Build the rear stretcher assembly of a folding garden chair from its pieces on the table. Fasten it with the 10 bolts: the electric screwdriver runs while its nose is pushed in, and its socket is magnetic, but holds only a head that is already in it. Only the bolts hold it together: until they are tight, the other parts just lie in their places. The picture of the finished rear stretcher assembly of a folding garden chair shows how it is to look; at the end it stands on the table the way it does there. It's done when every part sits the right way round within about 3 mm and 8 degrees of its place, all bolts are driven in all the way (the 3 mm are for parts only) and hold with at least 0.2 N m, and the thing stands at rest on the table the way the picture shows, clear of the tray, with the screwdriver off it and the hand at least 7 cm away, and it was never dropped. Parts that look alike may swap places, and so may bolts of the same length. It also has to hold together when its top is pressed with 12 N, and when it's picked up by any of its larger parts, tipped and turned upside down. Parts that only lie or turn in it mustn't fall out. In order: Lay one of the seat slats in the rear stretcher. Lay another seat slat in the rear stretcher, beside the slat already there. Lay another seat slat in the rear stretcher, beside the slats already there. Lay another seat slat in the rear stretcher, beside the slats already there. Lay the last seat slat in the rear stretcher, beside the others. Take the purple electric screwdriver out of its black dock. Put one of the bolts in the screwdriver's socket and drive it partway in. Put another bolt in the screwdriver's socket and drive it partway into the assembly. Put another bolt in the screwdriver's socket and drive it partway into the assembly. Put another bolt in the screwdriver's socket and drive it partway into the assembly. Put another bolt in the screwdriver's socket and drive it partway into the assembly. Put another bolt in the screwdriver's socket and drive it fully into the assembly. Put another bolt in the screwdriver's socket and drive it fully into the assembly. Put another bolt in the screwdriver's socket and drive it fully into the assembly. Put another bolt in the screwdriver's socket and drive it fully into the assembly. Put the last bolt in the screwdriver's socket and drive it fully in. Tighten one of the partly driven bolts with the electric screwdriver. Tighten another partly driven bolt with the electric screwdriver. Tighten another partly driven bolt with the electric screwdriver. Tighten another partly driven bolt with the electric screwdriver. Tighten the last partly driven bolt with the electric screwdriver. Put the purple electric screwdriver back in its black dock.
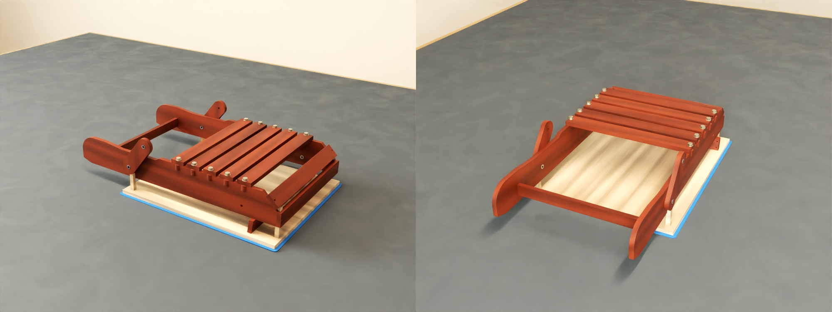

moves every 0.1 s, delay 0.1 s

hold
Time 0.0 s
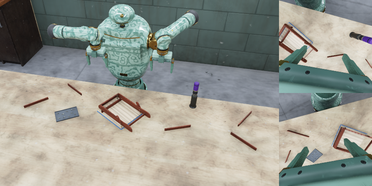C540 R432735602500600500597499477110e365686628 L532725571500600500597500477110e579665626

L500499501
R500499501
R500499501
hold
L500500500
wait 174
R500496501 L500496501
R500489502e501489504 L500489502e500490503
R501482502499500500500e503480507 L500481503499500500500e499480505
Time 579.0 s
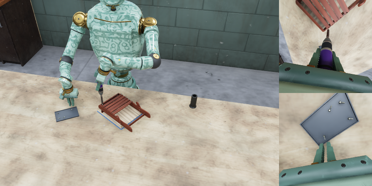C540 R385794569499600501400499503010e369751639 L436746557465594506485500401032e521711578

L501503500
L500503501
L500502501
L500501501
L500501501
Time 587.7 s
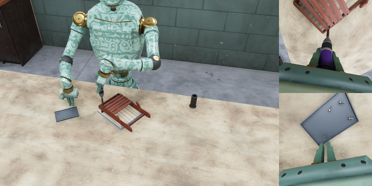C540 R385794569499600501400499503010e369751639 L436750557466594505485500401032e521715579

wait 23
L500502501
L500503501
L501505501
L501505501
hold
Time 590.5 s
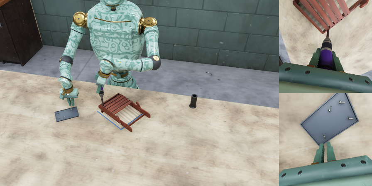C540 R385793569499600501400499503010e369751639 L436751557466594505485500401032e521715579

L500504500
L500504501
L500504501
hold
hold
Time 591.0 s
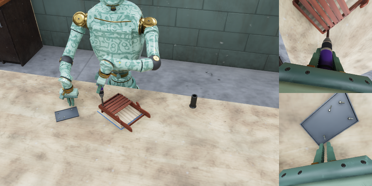C540 R385794569499600501400499503010e369751639 L436751557466594505485499401032e521715579

hold
hold
hold
hold
hold
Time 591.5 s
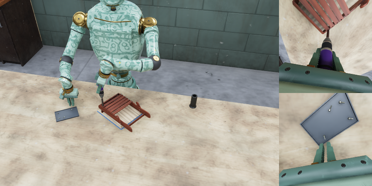C540 R385793569499600501400499503010e369751639 L436751557466594505485499401032e521715579

hold
hold
hold
hold
hold
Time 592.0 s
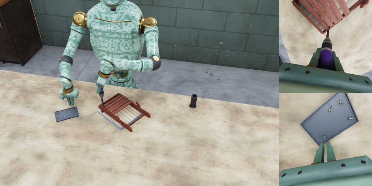C540 R385793569499600501400499503010e369751639 L436751557466594505485499401032e521715579

hold
hold
L500504501
hold
hold
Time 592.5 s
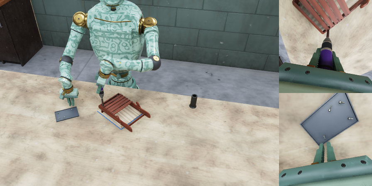C540 R385793569499600501400499503010e369751639 L436751557466594505485499401032e521715579

hold
hold
hold
hold
hold
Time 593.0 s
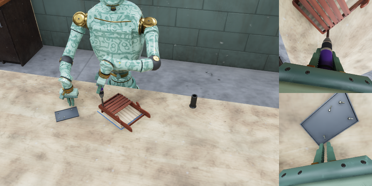C540 R385793569499600501400499503010e369751639 L436752557466594505485499401032e521715579

hold
hold
hold
L500503501
hold
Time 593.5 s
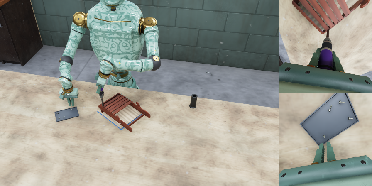C540 R385793569499600501400499503010e369751639 L436752557466594505485499401032e521716579

L500504501
hold
hold
hold
hold
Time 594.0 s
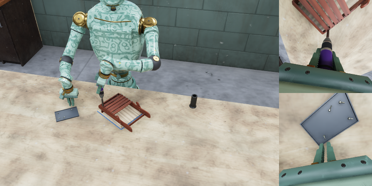C540 R385793569499600501400499503010e369751639 L436752557466594505485499401032e521716579

hold
hold
hold
hold
L500503502
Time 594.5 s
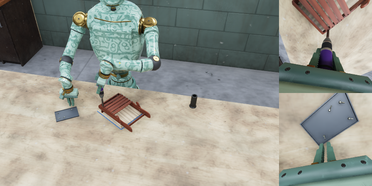C540 R385793569499600501400499503010e369751639 L436752557466594505485500401032e521716579

hold
hold
L500502501
L501499501
L501498501
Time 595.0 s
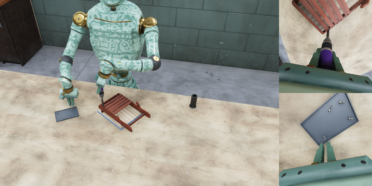C540 R385793569499600501400499503010e369751639 L436752557466594504485499401032e521716579

hold
hold
hold
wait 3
L500500501501497500500
L501499501501495500500
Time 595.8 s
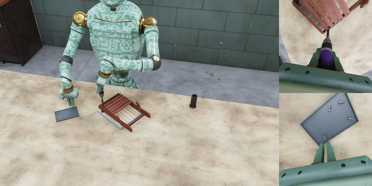C540 R385794569499600501400499503010e369751639 L436751557466594505485499401032e521715579

L501497501501496500500
L500494501
L500493502501502499500
L500495502500505499500
R500500501 L500498501499504500500
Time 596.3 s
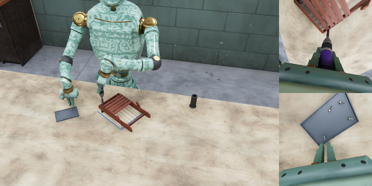C540 R385794569499600501400499503010e369751639 L436750557465594504489500401032e522714579

hold
hold
hold
hold
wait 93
R500501498
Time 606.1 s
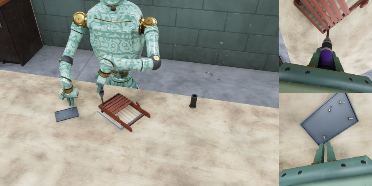C540 R385794569499600501400499503010e369751639 L436750557466594505485500401032e521714579

R500504491
R499507487
R499508487499500500500
R499508491
R499506496
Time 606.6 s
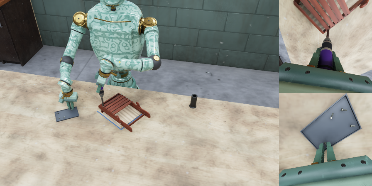C540 R385797564499600501400499503010e371750635 L436750557466594505485500401032e521714579

R500504500
R501503501
R500502501
hold
hold
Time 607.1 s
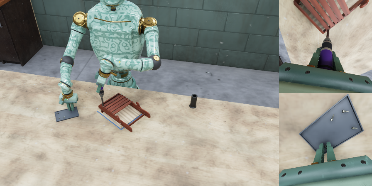C540 R385799563499600500400499503010e371750635 L436750557466594505485500401032e521714579

hold
R500499500500500500503
R500499500500500500503
R501499500500500500495
hold
hold
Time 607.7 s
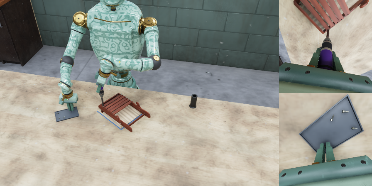C540 R385799563499600501400499503007e371749635 L436750557466594505485500401032e521714579

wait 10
R500500499
R499500495
R499499493
R499499493
R499499495
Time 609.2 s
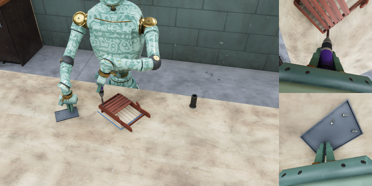C540 R384799561499600501400499503007e372748633 L436750557466594505485500401032e521714579

R500499498500500500504
hold
hold
R500495502499499500500
R499488505499496500500
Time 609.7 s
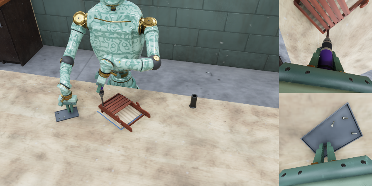C540 R384799560499600501400499503011e372747631 L436750557466594505485500401032e521714579

R499486510500493500500
R500488514501489500500
R499493511501491500500
R500497505
R500500502
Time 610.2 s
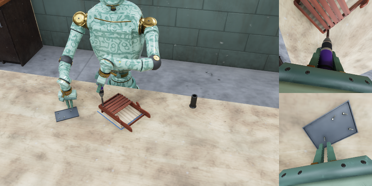C540 R384794565499600500401499489011e369749635 L436750557466594505485500401032e521714579

R500500501500500500500
hold
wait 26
R501502499500503500500
R502507496500509500500
R502510496500511500500
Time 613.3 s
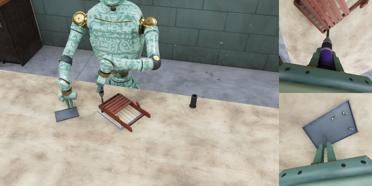C540 R384794565499600501400499491011e369749635 L436750557466594505485500401032e521714579

R501509497499507500500
R500507499499503500500
R500505501
R500503501
R500503501
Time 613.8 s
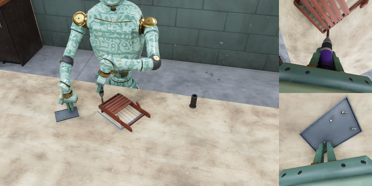C540 R384799563500600500400500502011e371749635 L436750557466594505485500401032e521714579

hold
hold
R500501501500500500496
hold
hold
